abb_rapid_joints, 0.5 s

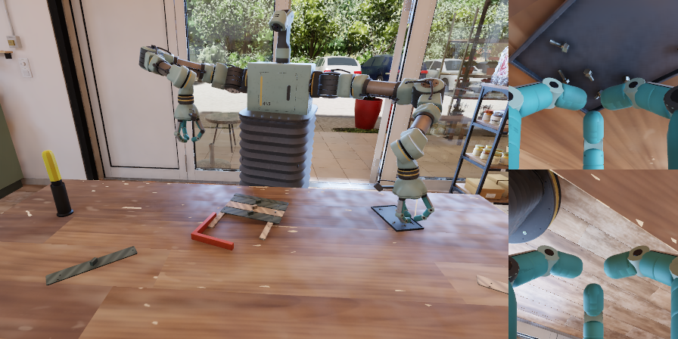R joints 120 61 -122 131 -110 92 -68, 367 -289 174, 0 0 -100, 28 -96 0, 21, tips 0 -19 133, 16 9 132, -16 10 133. L joints 97 71 -126 97 -128 77 -151, 431 536 18, 5 24 -97, -95 -30 -13, 15, tips 0 16 133, 13 -7 133, -13 -8 133. Torso joints 320. Base. Camera 1333 279 511, -88 -27 -38, -30 95 2
T_ROB_R: MoveAbsJ [120.2,60.8,-122.0,131.0,-110.1,91.7,-68.1], vmax, fine, tool0;
T_ROB_R: g_MoveTo 21.5;
T_ROB_R: Set_thumb [0.0,-18.6,133.0];
T_ROB_R: Set_index [16.4,9.3,132.1];
T_ROB_R: Set_middle [-16.2,9.5,132.7];
T_ROB_L: MoveAbsJ [97.2,71.1,-125.8,96.6,-128.0,76.6,-151.0], vmax, fine, tool0;
T_ROB_L: g_MoveTo 14.9;
T_ROB_L: Set_thumb [0.0,15.8,133.1];
T_ROB_L: Set_index [13.3,-7.4,133.0];
T_ROB_L: Set_middle [-13.3,-7.6,132.8];
Set_torso [319.9];
Set_base [0.0,0.0,0.0];

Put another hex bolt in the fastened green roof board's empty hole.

T_ROB_R: g_MoveTo 22.0;
T_ROB_R: Set_thumb [0.0,-18.6,133.1];
T_ROB_R: Set_index [16.3,9.3,132.2];
T_ROB_R: Set_middle [-16.8,8.9,132.6];
T_ROB_L: MoveAbsJ [95.8,70.2,-125.5,97.3,-128.2,76.1,-148.4], vmax, fine, tool0;
T_ROB_L: g_MoveTo 15.0;
T_ROB_L: Set_thumb [0.0,15.4,133.4];
T_ROB_L: Set_index [13.2,-7.8,133.5];
T_ROB_L: Set_middle [-13.5,-7.6,132.8];
Set_base [0.1,-0.1,0.0];
